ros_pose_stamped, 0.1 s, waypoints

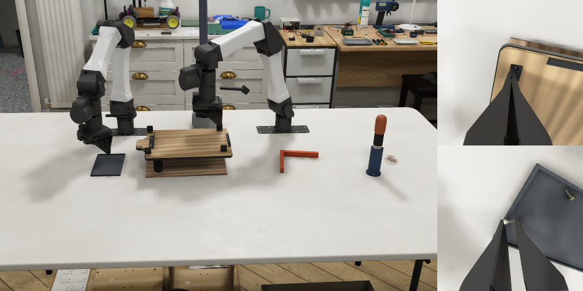R 256 -341 24, 4 -2 -100, 77 63 2, 12. L 235 48 108, -2 0 -100, 100 4 -2, 0. Camera 1876 -40 835, -90 5 -44, 5 100 0
right_pose: {position: {x: 0.2560, y: -0.3412, z: 0.0236}, orientation: {x: 0.429, y: 0.903, z: 0.001, w: 0.022}}
right_gripper: {position: 0.0115}
left_pose: {position: {x: 0.2348, y: 0.0479, z: 0.1084}, orientation: {x: -0.694, y: -0.720, z: 0.007, w: 0.007}}
left_gripper: {position: 0.0004}

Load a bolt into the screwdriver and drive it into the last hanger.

right_pose: {position: {x: 0.2594, y: -0.3405, z: 0.0240}, orientation: {x: 0.478, y: 0.878, z: 0.002, w: 0.023}}
right_gripper: {position: 0.0094}
left_pose: {position: {x: 0.2350, y: 0.0478, z: 0.1084}, orientation: {x: -0.694, y: -0.720, z: 0.007, w: 0.006}}
left_gripper: {position: 0.0000}
